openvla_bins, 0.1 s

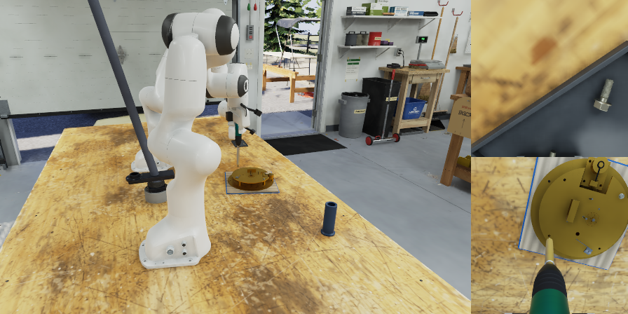R 14 -123 1453, 2 93 38, 31 35 -88, 30. L 16 -101 1997, 0 93 37, -39 34 -86, 13. Camera 654, 0 -93 -37

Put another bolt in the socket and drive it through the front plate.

128 128 128 128 128 128 3 128 127 128 128 128 128 42
